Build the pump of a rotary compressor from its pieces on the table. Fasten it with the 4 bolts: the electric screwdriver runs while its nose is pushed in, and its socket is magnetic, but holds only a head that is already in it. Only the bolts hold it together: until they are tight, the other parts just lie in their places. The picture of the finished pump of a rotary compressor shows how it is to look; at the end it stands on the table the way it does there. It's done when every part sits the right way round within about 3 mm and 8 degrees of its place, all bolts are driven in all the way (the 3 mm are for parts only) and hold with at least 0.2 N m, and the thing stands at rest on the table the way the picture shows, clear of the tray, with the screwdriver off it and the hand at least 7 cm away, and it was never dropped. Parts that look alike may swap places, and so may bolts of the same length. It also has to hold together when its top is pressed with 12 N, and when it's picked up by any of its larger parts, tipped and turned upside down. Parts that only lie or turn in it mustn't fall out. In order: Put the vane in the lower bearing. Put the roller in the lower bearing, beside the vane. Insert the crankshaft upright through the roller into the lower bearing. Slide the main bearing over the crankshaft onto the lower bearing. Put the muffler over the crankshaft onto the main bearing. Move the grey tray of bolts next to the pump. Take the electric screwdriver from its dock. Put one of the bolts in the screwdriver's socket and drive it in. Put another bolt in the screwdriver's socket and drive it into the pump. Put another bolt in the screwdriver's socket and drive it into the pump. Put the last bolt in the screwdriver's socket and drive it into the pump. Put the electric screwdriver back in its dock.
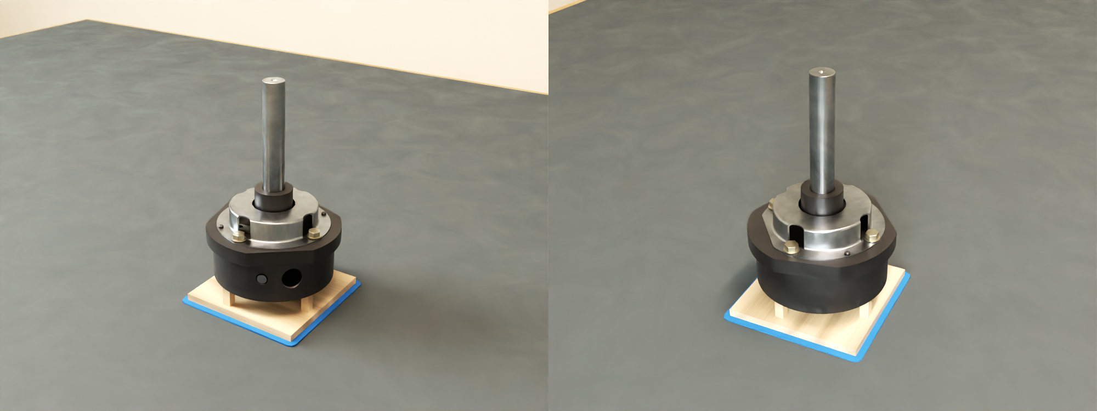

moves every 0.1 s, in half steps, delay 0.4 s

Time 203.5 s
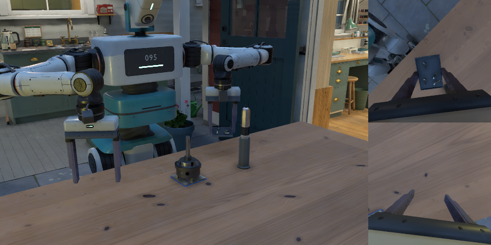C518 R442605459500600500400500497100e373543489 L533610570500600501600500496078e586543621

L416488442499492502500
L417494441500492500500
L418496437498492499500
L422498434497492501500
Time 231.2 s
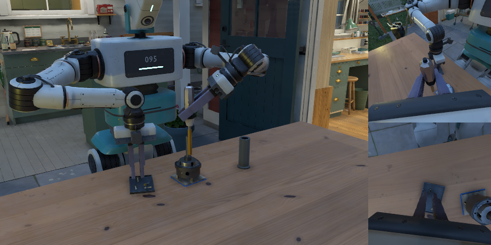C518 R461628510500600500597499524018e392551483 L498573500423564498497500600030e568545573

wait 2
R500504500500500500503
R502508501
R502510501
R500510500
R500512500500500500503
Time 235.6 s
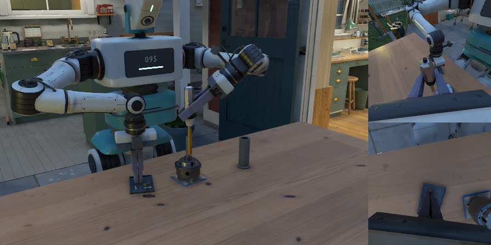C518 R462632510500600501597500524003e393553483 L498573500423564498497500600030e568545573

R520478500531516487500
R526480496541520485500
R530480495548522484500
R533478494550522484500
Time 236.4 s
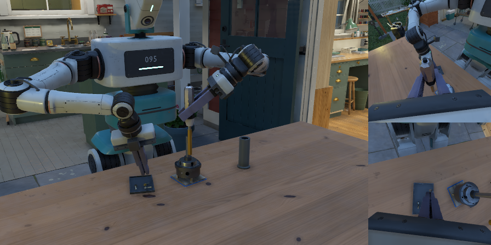C518 R470622509520589541598479498003e382554486 L498573500423564498497500600030e568545573

R528472497554514495500 L496496500
R530472495554512495500 L488492502
R529472493554512495500 L473484506
R525472491555510498500 L461478510
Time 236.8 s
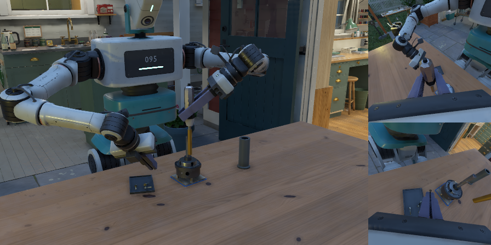C518 R477616508533564569594478475003e385561487 L498573500423564498497500600030e568545573

R523474492551506498500 L452474510
R520478493542504498500 L444470509
R515482495530504500500 L447474508
R510488498520502500500 L456482507
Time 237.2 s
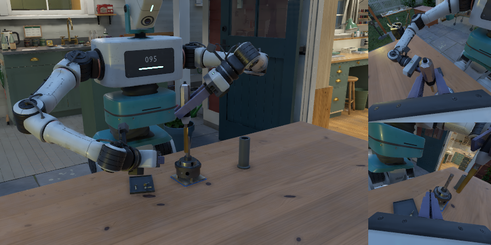C518 R482611506541535585591487461003e391567487 L494571501423564498497500600030e568544573

R507494499511500500500 L472490505
L485498505
L495504502
L499506502
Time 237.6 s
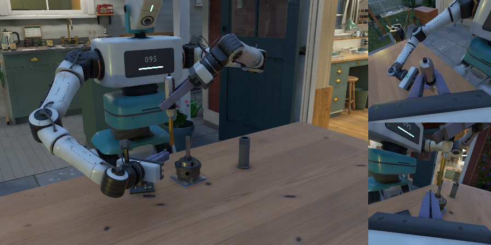C518 R486606505544507590590499456003e402576489 L481566503423564498497500600030e565541570

hold
hold
hold
hold
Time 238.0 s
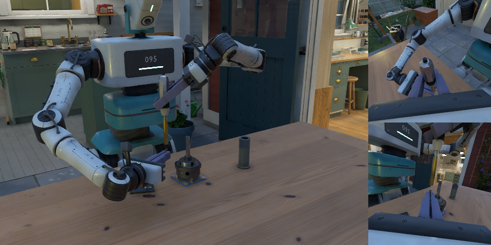C518 R487606505543506590590500456003e403576489 L479566503423564498497500600030e565541570

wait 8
L502502501
L502506501
L500508500
L500508500
L499508502
L499506502
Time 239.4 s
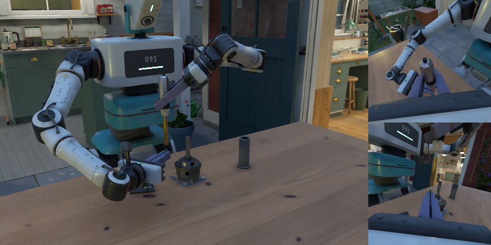C518 R487606505543506590590500456003e403576489 L479566504423564498497500600030e565541570

L500506500
L500506500
L502506501
L501506503
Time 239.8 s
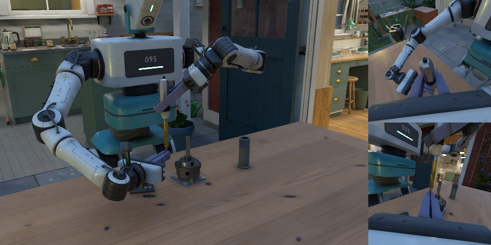C518 R487606505543506590590500456003e403576489 L479569504423564498497500600030e565542570

L501508503
L500510500
R500494500501500498500 L500512500
L500514500
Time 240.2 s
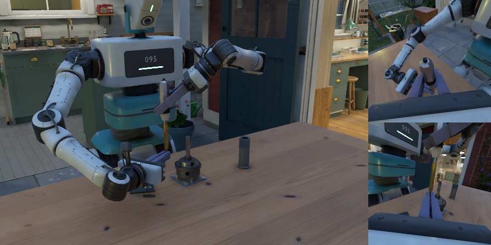C518 R487606505543506590590500456003e403576489 L479570504423564498497500600030e566543570

L499514502
L499516502
L500516500
L502514501
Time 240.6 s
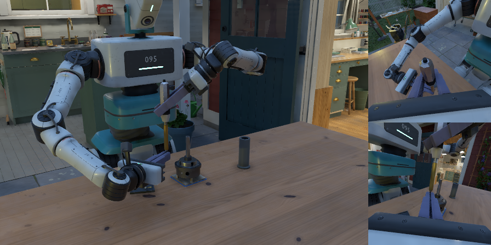C518 R486607505544507590590500456003e402576489 L479571504423564498497500600030e566544571

L502514501
L500518500
R501494503503500499504 L500516500
hold
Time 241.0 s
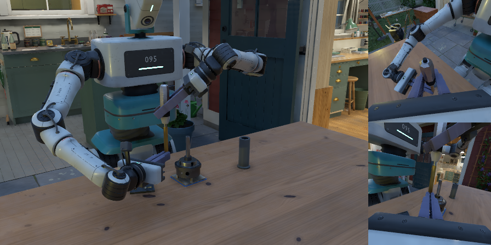C518 R487606505544507590590500456003e402576489 L479573504423564498496500600030e566545571

R500500500500500500500 L500498500500500500500
hold
L500504500
hold
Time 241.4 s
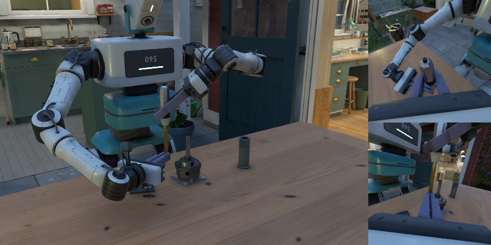C518 R487607505544508590590500456004e402576489 L479574504423564497496500600030e566545571

hold
hold
hold
hold
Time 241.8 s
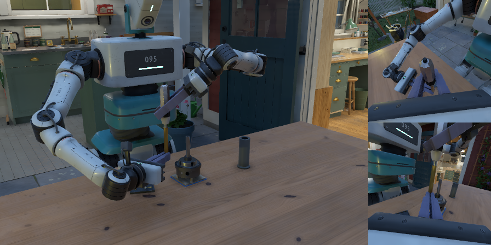C518 R487607505544508590590500456003e402576489 L479573504423564497496500600030e566545571

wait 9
R500496500
hold
hold
hold
hold
hold
hold
hold
hold
R500498500503500499514
R500498500503500499511
hold
hold
R496502498499500502540
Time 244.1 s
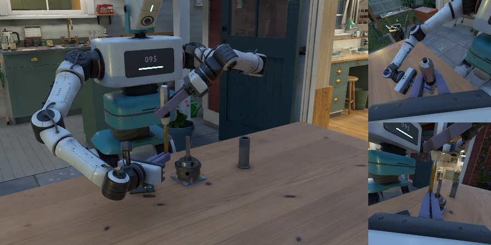C518 R487607505544508590590500456003e402576489 L479573504423563497496500600030e566545571

R496502494499500502540 L503496499
R494500489500500500540 L510494498
R489500485500500500540 L520496498
R482498477500500500540 L536498498
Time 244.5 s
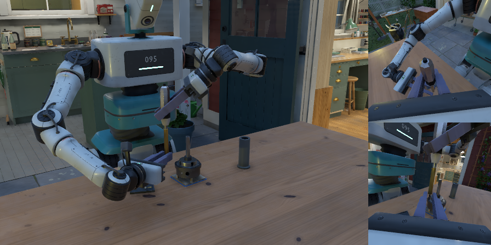C518 R487607505544507590590500456014e402576489 L479574504423564498496499600030e566545571

R475494472501500498540 L548496499
R472494473501500498540 L557498505
R473494476503500499525 L559502514
R477496482 L555506519
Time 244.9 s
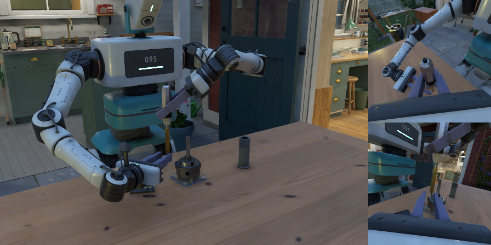C518 R485606502544508590590500456047e403575489 L482573503423564498496499600030e567545572

R485498489 L543510521
R492498494 L532514518
L520516515
L509520510
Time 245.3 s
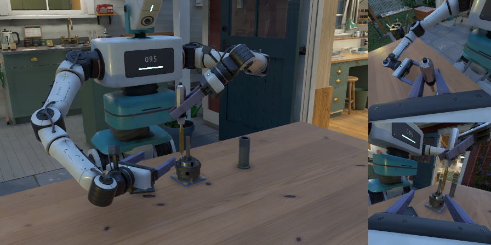C518 R479605496544506590590500456100e403575488 L493573505423564497496500600030e570546576

L503522503
L500520500
L499516497
L500512500
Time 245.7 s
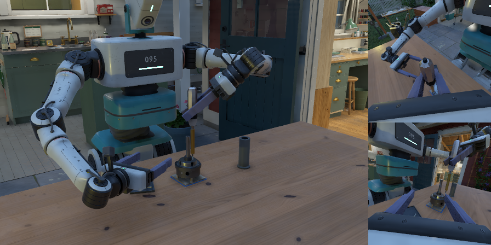C518 R477605495544506590590500456100e402574488 L501577509423564497496500600030e574548582

L500508500
R499500502501500498500 L500504500
hold
R500500500
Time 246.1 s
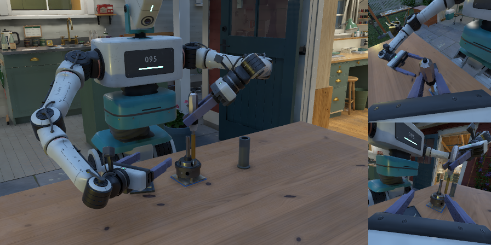C518 R477605495544506590590500456100e402574488 L501581509423564497496500600030e574550582

hold
hold
hold
hold
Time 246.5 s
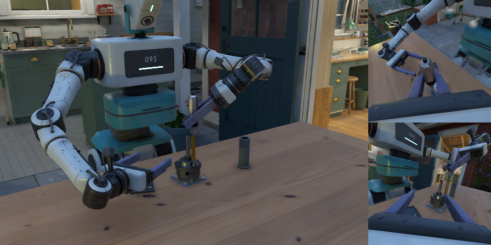C518 R477605495544505590590499456100e402575488 L501582509423564497496500600030e574550582

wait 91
L499498502
hold
L499498502
L499502502
L499504502
L499506502
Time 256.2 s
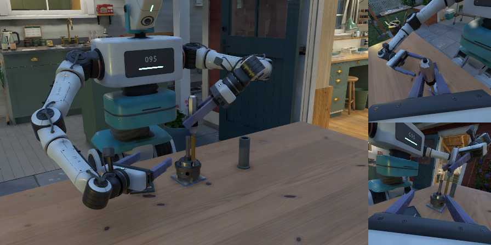C518 R477605495544505590590500456100e403575488 L501582509423564497496500600030e574550582

L500506500
L502508501
L502508501
L502508501
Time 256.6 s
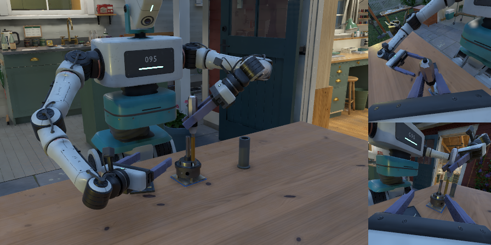C518 R477605495544505590590500456100e403575488 L501583509423564497496500600030e574551583

L500508500
L500506500
L500502500
hold
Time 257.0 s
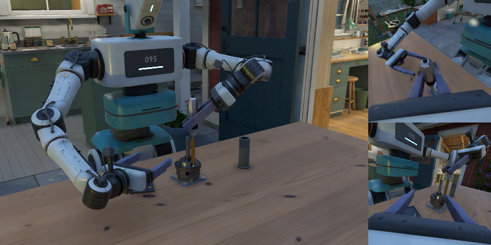C518 R477605495544505590590500456100e403575488 L501585509423564497496500600030e574551583

hold
hold
hold
L500506500
L500510500
